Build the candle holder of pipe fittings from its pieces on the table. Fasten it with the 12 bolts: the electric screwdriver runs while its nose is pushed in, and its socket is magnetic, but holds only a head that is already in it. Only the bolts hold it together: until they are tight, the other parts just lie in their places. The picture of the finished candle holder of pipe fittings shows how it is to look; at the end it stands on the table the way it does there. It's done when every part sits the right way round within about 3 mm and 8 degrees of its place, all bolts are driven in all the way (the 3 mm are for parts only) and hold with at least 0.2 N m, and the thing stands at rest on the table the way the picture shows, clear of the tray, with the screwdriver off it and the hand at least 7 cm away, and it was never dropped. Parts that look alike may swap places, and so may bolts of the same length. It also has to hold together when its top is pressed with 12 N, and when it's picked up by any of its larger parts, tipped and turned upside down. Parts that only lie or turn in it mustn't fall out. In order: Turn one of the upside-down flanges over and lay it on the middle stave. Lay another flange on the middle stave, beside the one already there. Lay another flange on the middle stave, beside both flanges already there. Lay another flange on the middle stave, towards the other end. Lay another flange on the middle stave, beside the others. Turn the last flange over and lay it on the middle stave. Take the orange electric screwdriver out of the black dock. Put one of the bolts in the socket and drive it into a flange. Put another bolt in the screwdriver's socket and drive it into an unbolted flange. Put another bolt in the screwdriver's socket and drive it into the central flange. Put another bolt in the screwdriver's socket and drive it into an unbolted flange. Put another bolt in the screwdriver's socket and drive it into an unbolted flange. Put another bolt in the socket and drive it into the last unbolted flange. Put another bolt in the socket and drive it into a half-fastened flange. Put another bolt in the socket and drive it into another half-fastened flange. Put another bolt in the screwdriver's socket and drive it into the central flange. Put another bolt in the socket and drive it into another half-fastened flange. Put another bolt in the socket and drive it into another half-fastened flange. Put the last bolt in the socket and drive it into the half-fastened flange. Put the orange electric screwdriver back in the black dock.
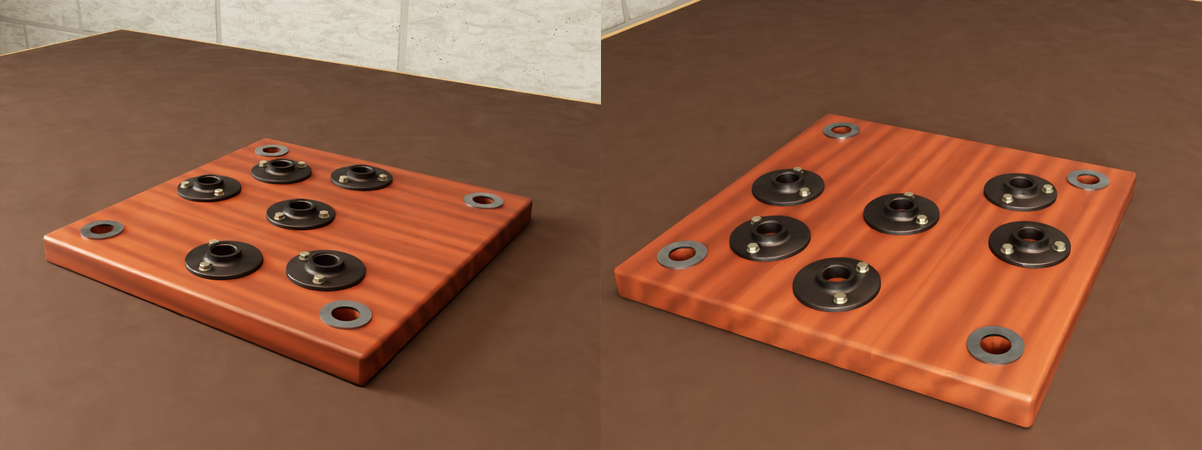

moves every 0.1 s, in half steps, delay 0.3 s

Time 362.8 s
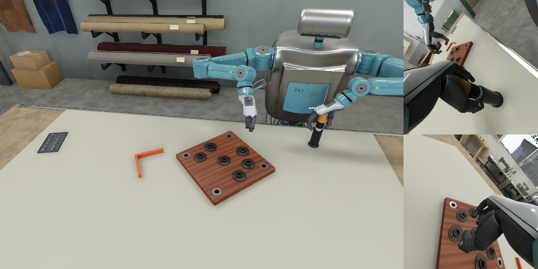C539 R546665455500600498500498400023t517520607i517573607m506544574e498631534 L625674464499600491600501499049t515485624i524422626m506421625e720618455

Lt500496500i500506500m500505500
Lt500496500i500506500m500505500
Lt500501500i500506500m500505500
Li500506500m500505500
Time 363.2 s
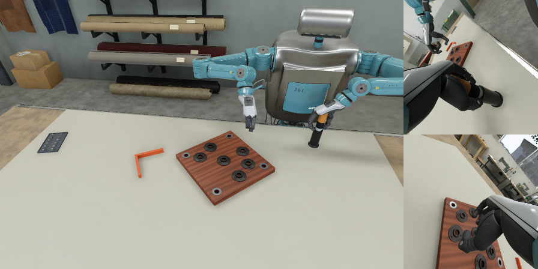C539 R546665455500600498500498400023t517520607i517573607m506544574e498631534 L625674464499600491600501499037t515480624i524429626m506428625e721618455

Li500506500m500505500
Li500506500m500505500
Li500507500m500505500
Li500501499m500505500
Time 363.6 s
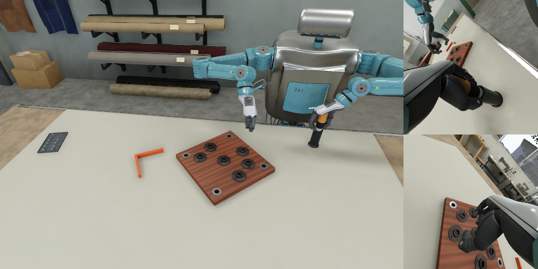C539 R546665455500600498500498400023t517520607i517573607m506544574e498631534 L625674464499600491600500499030t515480624i524436626m506434625e721618455

L500502500m500505500
Lm500505500
Lt500497500i499502500m500501500
Lt500493499i499504499m500501498
